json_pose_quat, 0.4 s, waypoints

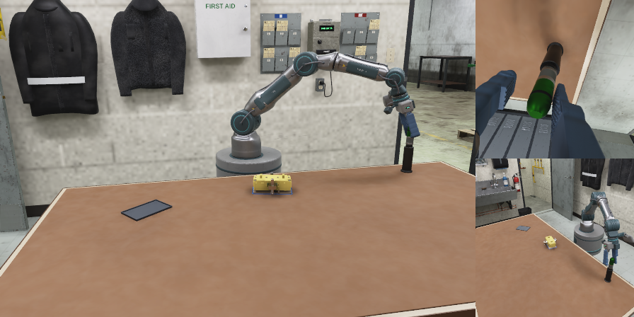R 27 752 171, -10 32 -94, -95 -32 0, 58. Base. Camera 1818 651 550, -89 -35 -28, -36 93 -2
{"arm": {"position": [0.027, 0.752, 0.171], "rotation": [0.100, -0.800, 0.575, 0.135], "gripper": 0.058}, "base": [0.000, 0.000, 0.000]}

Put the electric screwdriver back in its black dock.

{"arm": {"position": [0.028, 0.754, 0.232], "rotation": [0.100, -0.801, 0.575, 0.135]}}
